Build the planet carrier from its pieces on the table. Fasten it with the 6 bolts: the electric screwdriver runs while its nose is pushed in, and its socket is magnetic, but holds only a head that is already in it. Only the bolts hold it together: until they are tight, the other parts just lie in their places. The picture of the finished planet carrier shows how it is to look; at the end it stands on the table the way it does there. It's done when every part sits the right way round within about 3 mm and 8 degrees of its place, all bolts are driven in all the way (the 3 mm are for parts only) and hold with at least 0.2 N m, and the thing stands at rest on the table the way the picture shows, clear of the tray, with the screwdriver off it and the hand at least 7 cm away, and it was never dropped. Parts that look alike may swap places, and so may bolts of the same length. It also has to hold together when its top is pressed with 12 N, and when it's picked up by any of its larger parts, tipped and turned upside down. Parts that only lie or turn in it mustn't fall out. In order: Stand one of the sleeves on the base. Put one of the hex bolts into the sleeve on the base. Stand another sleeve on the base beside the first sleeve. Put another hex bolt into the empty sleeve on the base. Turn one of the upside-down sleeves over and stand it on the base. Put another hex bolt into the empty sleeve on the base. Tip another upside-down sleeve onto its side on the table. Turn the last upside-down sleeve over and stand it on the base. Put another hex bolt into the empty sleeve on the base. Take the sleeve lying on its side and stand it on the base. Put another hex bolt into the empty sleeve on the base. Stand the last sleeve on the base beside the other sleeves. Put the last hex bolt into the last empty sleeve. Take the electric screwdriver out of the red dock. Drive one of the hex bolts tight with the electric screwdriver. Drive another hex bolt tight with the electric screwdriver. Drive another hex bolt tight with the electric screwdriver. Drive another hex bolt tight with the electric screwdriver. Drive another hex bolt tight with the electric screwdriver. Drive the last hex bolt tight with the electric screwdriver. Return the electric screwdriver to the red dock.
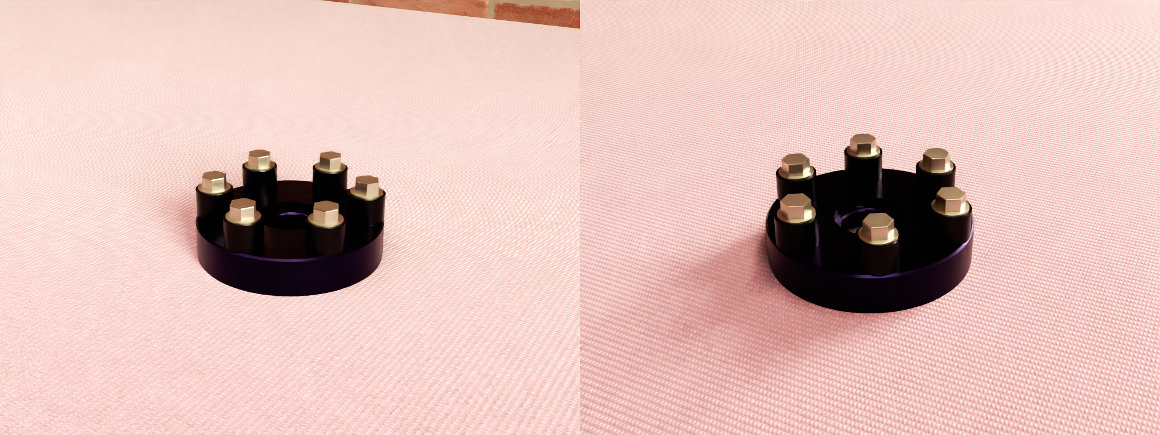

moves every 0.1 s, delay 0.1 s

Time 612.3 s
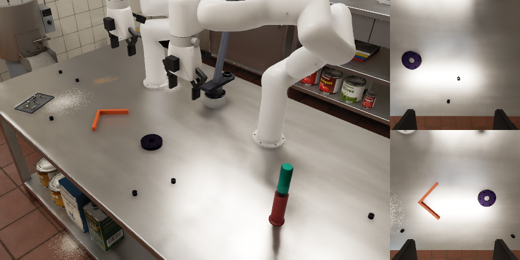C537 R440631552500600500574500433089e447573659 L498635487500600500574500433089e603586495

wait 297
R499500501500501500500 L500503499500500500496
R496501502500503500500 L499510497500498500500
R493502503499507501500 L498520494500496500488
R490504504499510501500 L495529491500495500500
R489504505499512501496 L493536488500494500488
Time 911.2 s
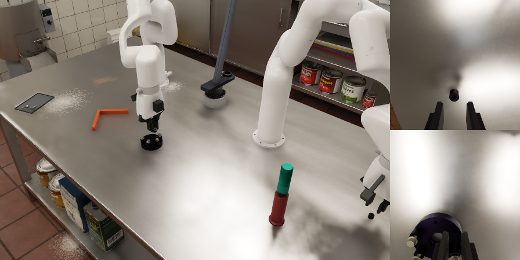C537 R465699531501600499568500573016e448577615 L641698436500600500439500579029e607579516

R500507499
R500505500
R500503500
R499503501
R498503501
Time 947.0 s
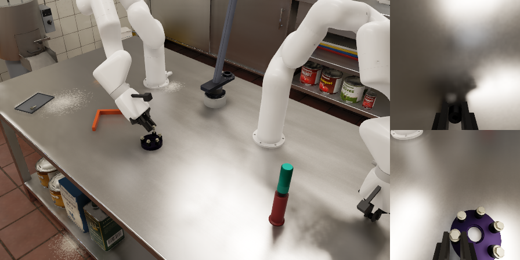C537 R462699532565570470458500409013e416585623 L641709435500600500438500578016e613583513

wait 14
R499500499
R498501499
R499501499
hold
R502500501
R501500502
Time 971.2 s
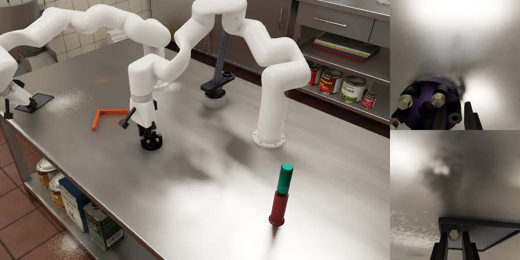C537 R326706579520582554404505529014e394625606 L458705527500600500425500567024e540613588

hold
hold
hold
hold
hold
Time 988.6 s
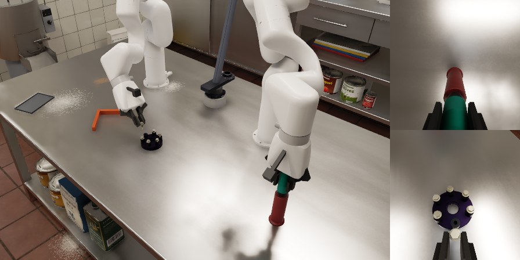C537 R452697535544570445422500438013e447573626 L569673430499600500425499566033e558574529

R504501495
R504501495
R504502496
R503501495
R503502496
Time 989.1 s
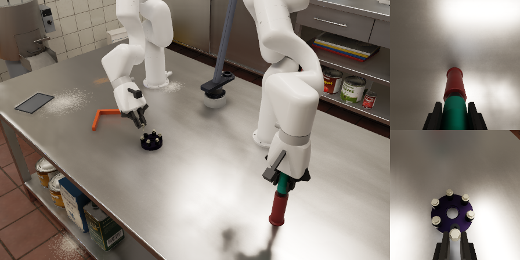C537 R453697533544570445422500438013e445574624 L569673430499600500425499566033e558574529

R503501495499500500500
R503502496
R502501496
R501502497e493502498
hold
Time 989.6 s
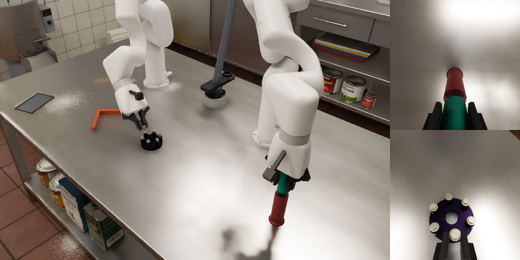C537 R455698531544570444422500438013e443575622 L569673430499600500425499566033e558574529

R500502499
R500502500
hold
R500502501
R500502501
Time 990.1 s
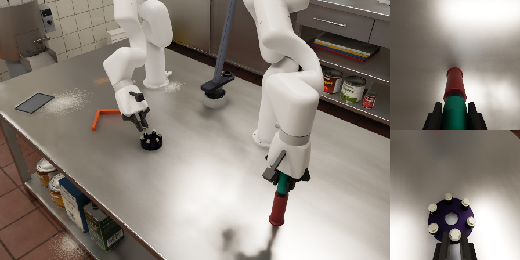C537 R455699530544570444422500438013e441575621 L569673430499600500425499566033e558574529

R501502500
R501502500
R500503500
R499503500
R499504500
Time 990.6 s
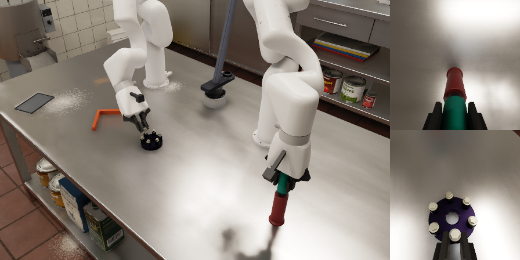C537 R455700531544570444422500438013e440576621 L569673430499600500425499566033e558574529

R500505500
R501506500
R501504499
hold
hold
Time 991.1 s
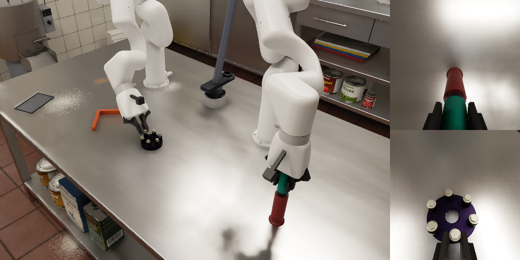C537 R455702530545570444422500438013e438577619 L569673430499600500425499566033e558574529

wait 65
R500500500500500500515
R500500500500500500505
hold
hold
hold
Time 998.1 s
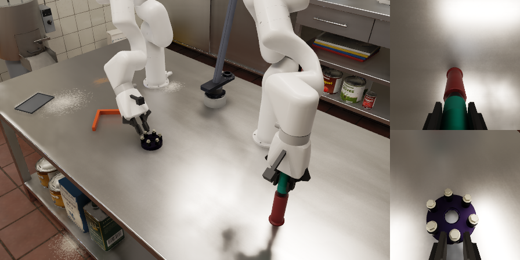C537 R455702530544570444422500438025e438577618 L569673430499600500425499566033e558574529

hold
hold
R500494500
R500486500500500500503
R501478499
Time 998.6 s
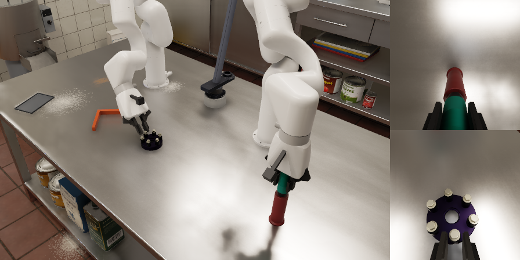C537 R455702530544570444422500438018e439577619 L569673430499600500425499566033e558574529

R502474501500500499533
R502480500496499496500
R502494501492499493540
R501506502490500492539
R502511499490500492540
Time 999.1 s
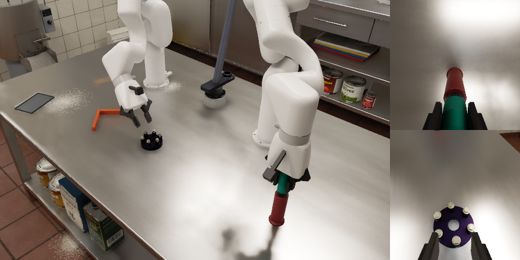C537 R456693531548565441422501437045e447573626 L569673430499600500425499566033e558574529

R502519499492500493534
R504523496494500495500
R504520496496500497500
R504513496
R502508498
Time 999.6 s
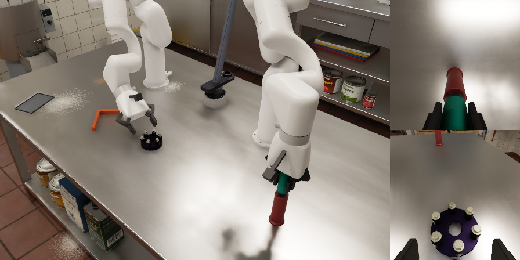C537 R458701529554552434422500437089e432580617 L569673430499600500425499566033e558574529

hold
hold
hold
hold
hold
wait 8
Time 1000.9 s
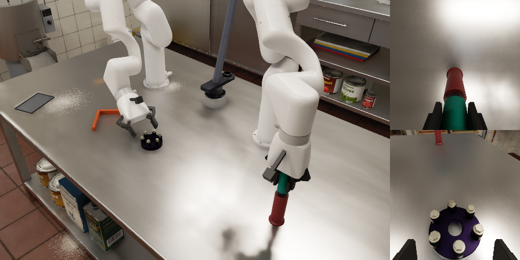C537 R458703529554551433422501437088e430581616 L569673430499600500425499566033e558574529

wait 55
R502501498 L501498499
R505504494 L501490499
R508506490 L502479499
R510508489 L501468499e493502510
R509508490 L500466500
R507508493e492509491 L500466499
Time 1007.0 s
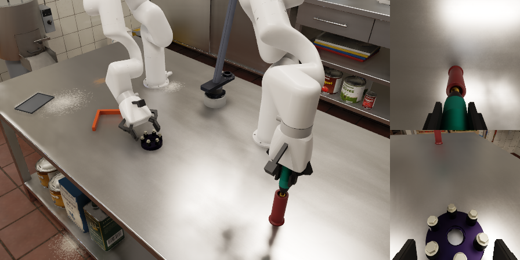C537 R461705525554551433422501437088e428584612 L569666430500600499425500566033e555575532

R505506493 L500467499
R504504494 L501466500
R504502495500500501491 L500465500
L499464500
L495465501
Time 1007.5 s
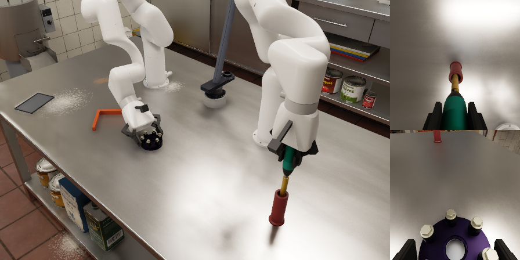C537 R464708522554551433422500437088e425587608 L569649430500600499425500566033e552576536

L484469504501501500500
L471473508501503500500e496502509
L456479512500504500500
L448484515500504500500
L444490516500504500500e492505514
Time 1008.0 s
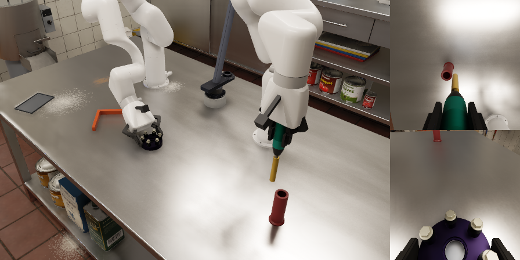C537 R464708522554552433422500437083e425587608 L558634433500600499427500569033e549577540

L447493516500503500500
L447496517501504500500
L447498518501504500500
L448500521500504500500
L449502523500504501500
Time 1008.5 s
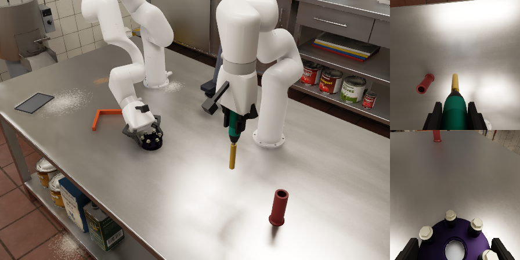C537 R464708522554552433422500437083e425587608 L530631441500600500432500573033e545580546

L448502526500505501500
L451504526500504500500
L450504528500504500500
L452505530500504500500
L456507534500504500500
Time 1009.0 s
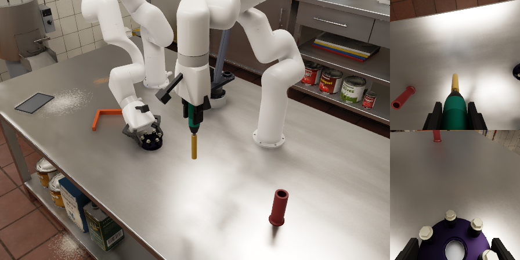C537 R464708522554552433422500437083e425587608 L503633454500600500438500578033e541584552

L458509539500504500500
L460512541500504500500
L463513539500504501500
L464515540501504501500
L465516542500504500500
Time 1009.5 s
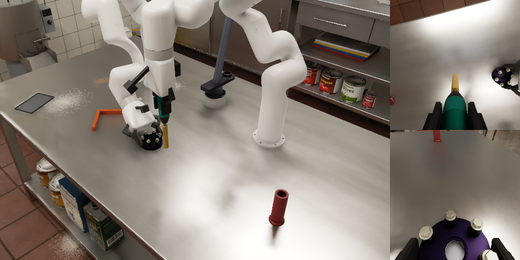C537 R464708522554552433422500437083e425587608 L481639473500600500444500583033e540588561

L466516543500503500500
L468517543500503500500
L470519543500503500500
L471521545500504500500
L478520544500504500500e502511517
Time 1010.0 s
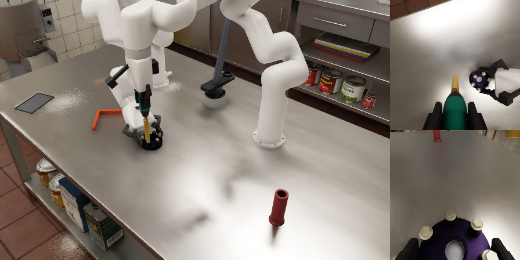C537 R464708522554552433422500437083e425587608 L463648495500600500449500586033e540592568

L486517541
L495516536
L502512525500501501500
L505509516
L504505510
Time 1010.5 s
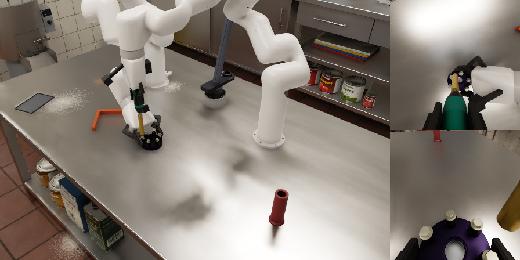C537 R464708522554552433422500437083e425587608 L456658515500600500452500588033e543596577

L503502504
hold
hold
hold
hold
hold
